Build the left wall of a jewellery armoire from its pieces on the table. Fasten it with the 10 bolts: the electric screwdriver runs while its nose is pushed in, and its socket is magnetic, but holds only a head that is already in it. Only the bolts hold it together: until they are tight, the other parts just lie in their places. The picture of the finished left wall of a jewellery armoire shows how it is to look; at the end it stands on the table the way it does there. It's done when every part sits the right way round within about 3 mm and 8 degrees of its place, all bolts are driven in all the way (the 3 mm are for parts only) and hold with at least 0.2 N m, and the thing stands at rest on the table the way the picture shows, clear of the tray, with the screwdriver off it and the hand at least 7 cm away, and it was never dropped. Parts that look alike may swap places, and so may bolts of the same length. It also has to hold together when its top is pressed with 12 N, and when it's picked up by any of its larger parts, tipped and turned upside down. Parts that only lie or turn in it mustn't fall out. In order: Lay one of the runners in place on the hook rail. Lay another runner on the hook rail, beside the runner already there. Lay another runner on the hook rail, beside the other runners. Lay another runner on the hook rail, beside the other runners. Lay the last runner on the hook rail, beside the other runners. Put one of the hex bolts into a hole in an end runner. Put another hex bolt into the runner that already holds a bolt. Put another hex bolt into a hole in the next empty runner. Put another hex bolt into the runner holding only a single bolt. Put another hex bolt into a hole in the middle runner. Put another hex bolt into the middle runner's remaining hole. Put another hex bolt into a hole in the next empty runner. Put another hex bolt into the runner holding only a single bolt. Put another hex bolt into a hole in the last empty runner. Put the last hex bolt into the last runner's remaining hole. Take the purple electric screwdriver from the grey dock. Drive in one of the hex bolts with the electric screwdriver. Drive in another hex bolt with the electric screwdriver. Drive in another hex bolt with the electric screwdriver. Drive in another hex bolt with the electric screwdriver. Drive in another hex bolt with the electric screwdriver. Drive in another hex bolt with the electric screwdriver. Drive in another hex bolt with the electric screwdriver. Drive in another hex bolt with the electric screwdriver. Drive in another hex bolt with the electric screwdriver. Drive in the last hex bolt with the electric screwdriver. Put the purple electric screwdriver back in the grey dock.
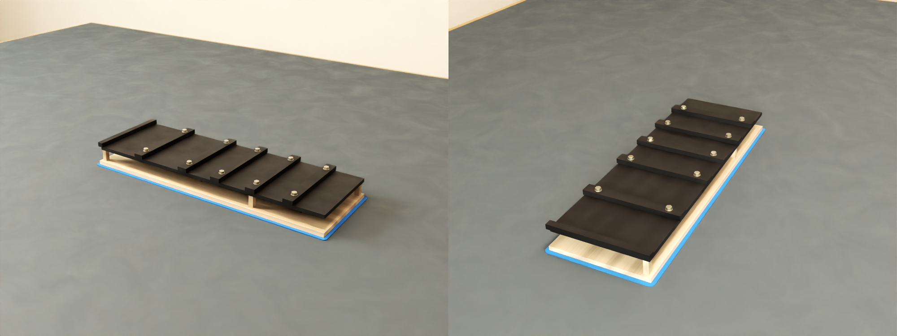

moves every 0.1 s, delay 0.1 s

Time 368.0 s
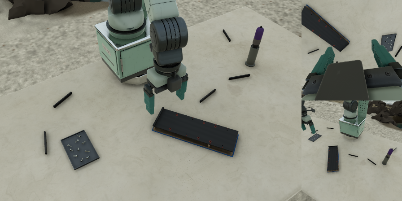C546 R508652393500600501415500447094e487554461

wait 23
R500500500500500500460
R503495503500503500460
R507490507500507500460
R516495514500511500460
R526505522500515500461
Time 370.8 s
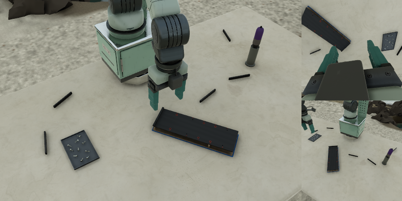C546 R509650394500600500413500451067e488553463

R532515529500517500500
R534522532500517500500
R532525531500516500500
R531526531500517500500
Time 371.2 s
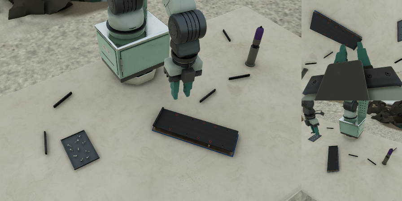C546 R521655405500600500404500472028e494552468

R531528530500517500500
R531530529500516500500
R532531529500516500500
R531530528500517499500
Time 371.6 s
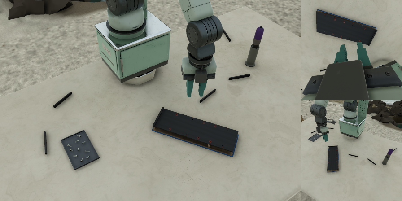C546 R534667418499600500400499496028e504554470

R530530527500517499500
R529531528500517500500
R530533529500517500500
R529534529500516500500
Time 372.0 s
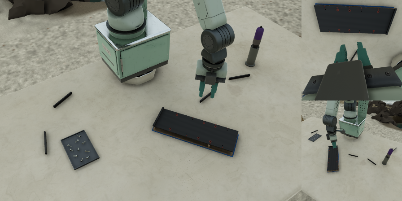C546 R549682431499600500403499524028e520561472

R528535529500516500500
R528535528500517499500
R528534527500517499500
R527533525500516500500
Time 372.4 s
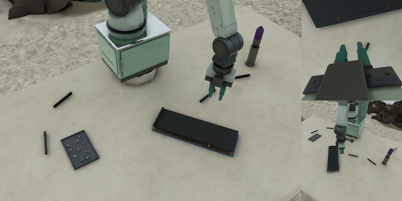C546 R561697443499600500412499547028e533570476

R524531522500516500500
R521527518500517499500
R515521512500515499500
R509515507500511500500
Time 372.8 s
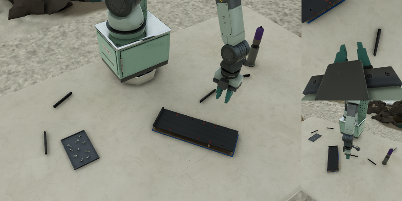C546 R570710452499600500426499567028e544580481

R504509504500506500500
hold
hold
hold
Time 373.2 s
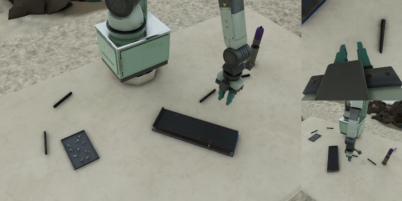C546 R572713454499600500431499573028e545582481

hold
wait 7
R496502505
R491504511
R486505519
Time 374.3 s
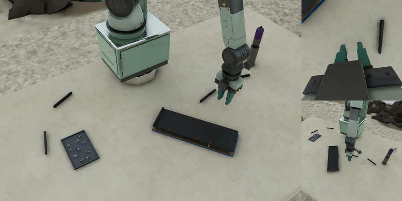C546 R571713455499600500431499572028e545582481

R482506525
R481508527
R481509525
R483511522
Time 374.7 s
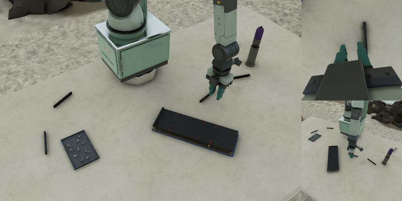C546 R562717466499600500431499572028e545580483

R487513516
R493513509
R498511502
R501507498
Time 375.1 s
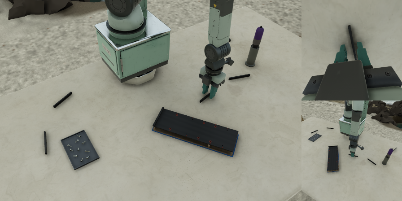C546 R559722471499600500431499573028e546583481

R503504497
R504501496
R505499496
R505498496
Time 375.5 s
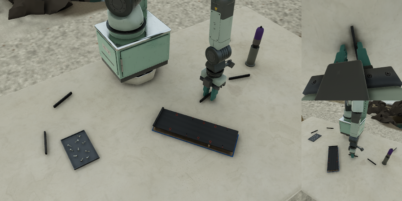C546 R560723469499600500431499573028e546584481

R505499497
R502501499
R498502502
R496503503
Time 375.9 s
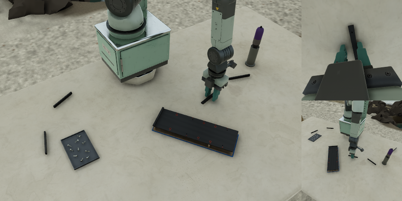C546 R561723468499600500431499572028e547585481

R497503503
R498503502
R498503502
hold
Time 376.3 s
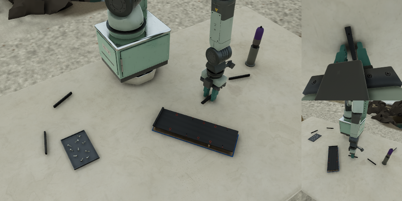C546 R560724469499600500431499572028e547585480

R499502500
R500501500500500500479
hold
hold
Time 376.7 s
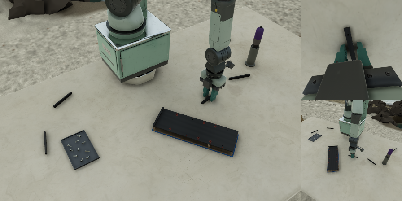C546 R560724470500600500431499572025e547586480

hold
hold
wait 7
R500499499
R500491497
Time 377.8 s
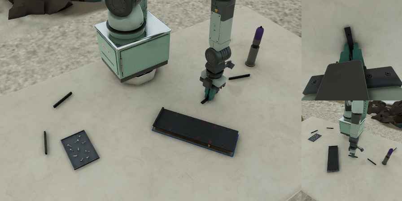C546 R560724470499600501431499573011e547586480

R502482492
R502476482500498500500
R503474472500495500500
R503476461500493500500
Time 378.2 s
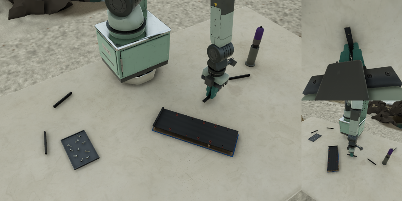C546 R561717464499600500430499571011e544581481

R503480455500492500500
R504483450500491500500
R505487449500491500500
R505490445500491500500
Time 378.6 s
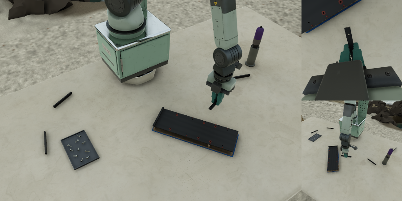C546 R562708445500600501421499562011e539577475

R504495447500491500500
R504500447499491500500
R504507451499491500500
R504512459500491500500
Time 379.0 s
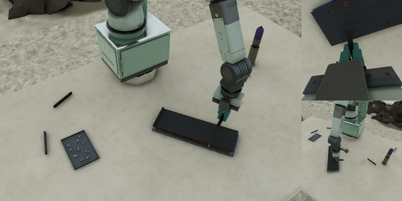C546 R564707423499600500414499551011e535582464

R504516469500491499500
R503515481500493499500
R501512490499495500500
R500506497499497500500
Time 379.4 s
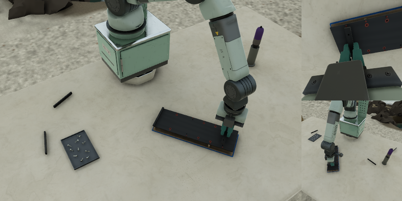C546 R565713411499600501409499541011e534592455

hold
hold
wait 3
R500502500
R500505501
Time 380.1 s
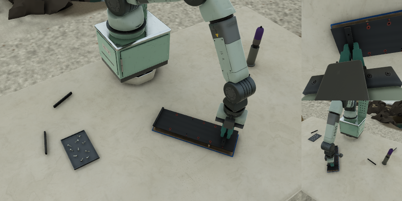C546 R565714411499600500408499539011e535593454

R500507501
R501506500
R501505500
R500504500
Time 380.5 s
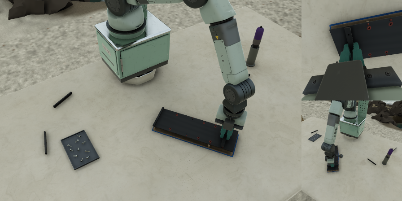C546 R565716411499600500408499539011e535595454

R499504500
R500503500
R500502501
hold
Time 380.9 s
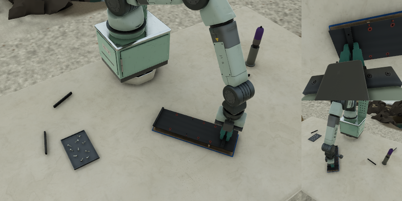C546 R565718411499600500408499539011e535596453

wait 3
R500501500
R500502500
R500503500
hold
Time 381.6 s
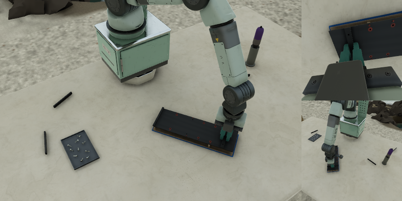C546 R565718411499600500408499539011e535596453

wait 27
R501501501
R501500501500500500515
R501500501501500500511
hold
R500500500500500500500
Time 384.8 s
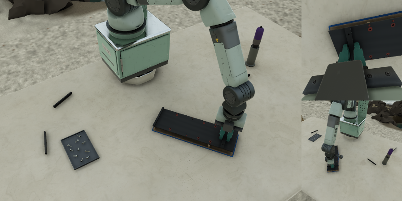C546 R565718411499600501408499539021e535596453

R500499500
R500496499
R501493500500501500506
R502488502500503500500
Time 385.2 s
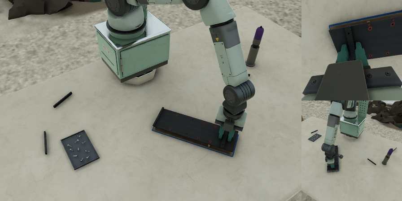C546 R566717411499600500408499539022e535596454

R504483507500507500500
R510480517500511500500
R516479529500514500500
R522482541500515500500
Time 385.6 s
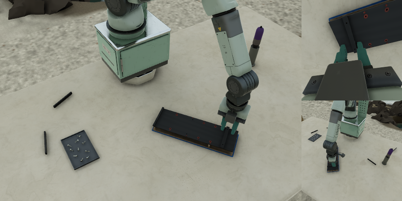C546 R569710417500600500414499550028e536590458

R525487548500515500500
R527495552500516500500e517491536
R526502552500516500500
R527504553500515500500
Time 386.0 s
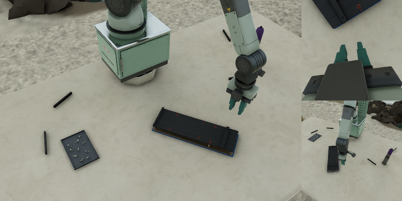C546 R580706439500600500429500571028e544584477

R527503553500515500500
R527503551501515500500
R525505548501515500500
R526506546500515500500
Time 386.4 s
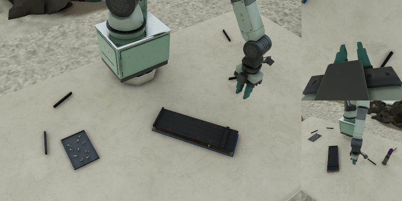C546 R590707458500600501444499583028e550585489

R525506543500516500500
R522508538500516500500
R517509530500515500500
R511510521500512500500
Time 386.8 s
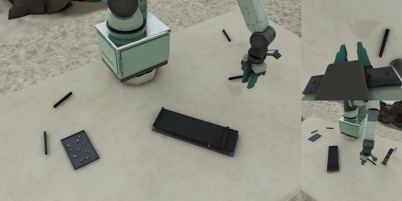C546 R600710476499600500465500594028e555589504

R507509512500509500500
R503506506500505500500
hold
R500500500
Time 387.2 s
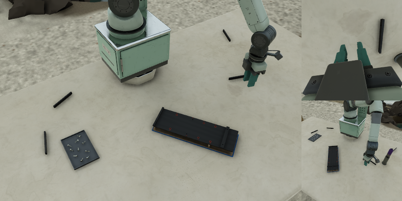C546 R602713480499600500476500597028e557593509

hold
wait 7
R499501506
R498502515
R496504525
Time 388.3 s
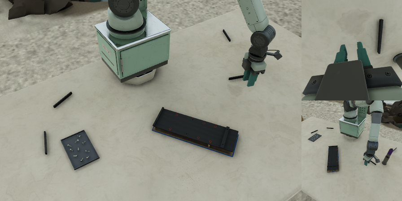C546 R602713482499600500475500597028e557593510

R494506532
R493508536500501500500
R494509537
R496512529
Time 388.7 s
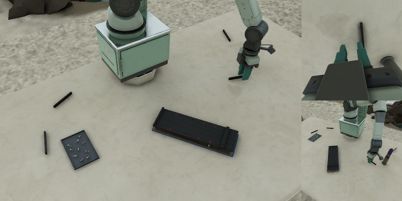C546 R600716496499600500476500597028e557592517

R497514520
R498513510
R499510504
R500506502
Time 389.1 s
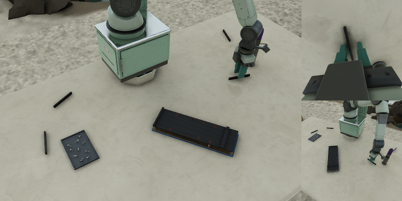C546 R599721503499600500476500597028e557595523

R500503504
R500501505
R499499505
R499498506
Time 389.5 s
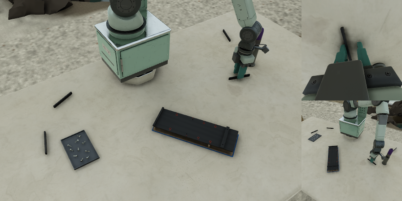C546 R599723504499600500476500597028e557596524

R499498506
R500500501
R501502496
R501503494
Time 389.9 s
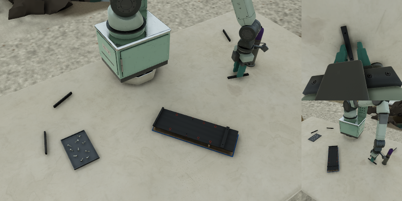C546 R598722505499600500476500597028e557596524

R501503496
R501503497
R500503498
hold
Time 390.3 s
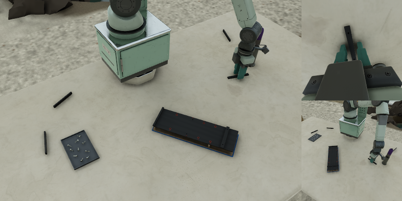C546 R599724504499600500476500597028e558597523

R500501499
R500501500500500500479
R500501500
hold
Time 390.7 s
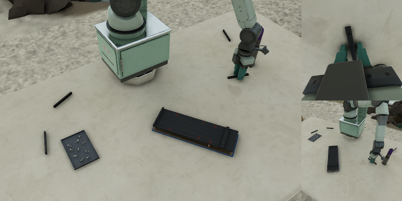C546 R599724504499600500476500597025e558597523

hold
hold
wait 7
R500497499
R499490497
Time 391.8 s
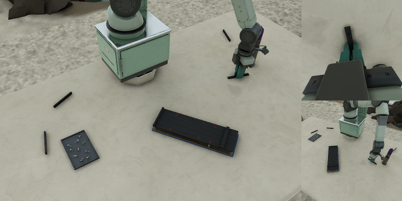C546 R599724504499600500476500597011e558597523

R496482493500499500500
R489477484500496500500
R484475474500494500500
R481476463500491500500
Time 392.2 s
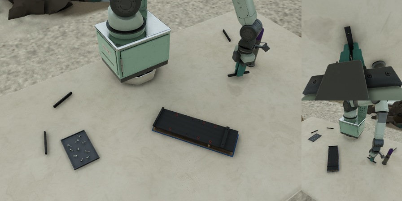C546 R597718500500600500474500597011e556592521

R480481458500489501500
R478484454500487501500
R478488455500487500500
R479490457500488500500
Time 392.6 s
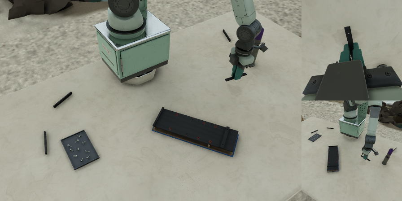C546 R588709483499600500459499591011e551582508

R479491458500488500500
R479492458500487500500
R479493459500487500500
R478492455500488500500
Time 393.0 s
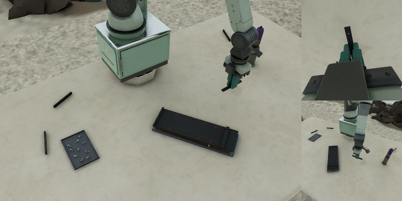C546 R579705466500600501443499582011e546577493

R477493453500488500500
R476496453500488500500
R476500454500488501500
R477504455500488501500
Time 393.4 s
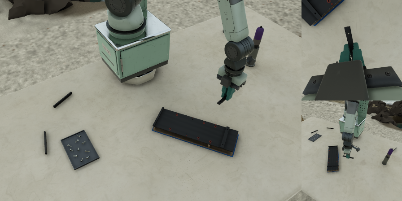C546 R570703446500600501429499571011e539575479

R478507454500488500500
R478512456499487499500
R480516462499487500500
R483518468500488500500
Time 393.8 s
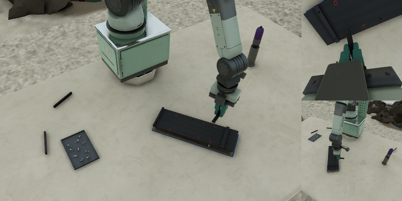C546 R560706427500600501417499556011e533579464

R487519476500489500500
R493517486500490500500
R498513494500493500500
R500507498
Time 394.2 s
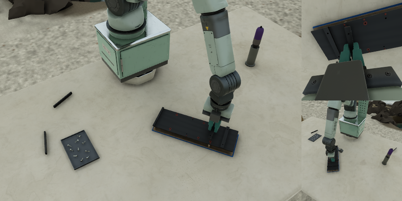C546 R555713417499600501409499542011e530586454

hold
hold
hold
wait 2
R500501500500499500500
